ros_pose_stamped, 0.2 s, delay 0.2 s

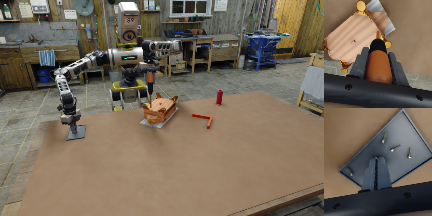R 508 -404 775, 1 0 -100, -85 52 0, 2. L 504 60 1026, 0 0 -100, 0 -100 0, 33. Base. Camera 1610 -195 1407, -86 25 -44, 29 96 0
right_pose: {position: {x: 0.5085, y: -0.4037, z: 0.7753}, orientation: {x: -0.490, y: 0.872, z: -0.002, w: 0.002}}
right_gripper: {position: 0.0020}
left_pose: {position: {x: 0.5036, y: 0.0596, z: 1.0257}, orientation: {x: -1.000, y: 0.000, z: 0.000, w: 0.001}}
left_gripper: {position: 0.0333}
base: {forward: 0.0000, left: 0.0000, turn_left: 0.000}

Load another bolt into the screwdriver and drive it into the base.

right_pose: {position: {x: 0.5089, y: -0.4037, z: 0.7753}, orientation: {x: -0.490, y: 0.872, z: -0.001, w: 0.002}}
right_gripper: {position: 0.0005}
left_pose: {position: {x: 0.5024, y: 0.0605, z: 1.0227}, orientation: {x: -1.000, y: 0.000, z: -0.001, w: -0.002}}
left_gripper: {position: 0.0004}
base: {forward: 0.0001, left: 0.0000, turn_left: 0.000}
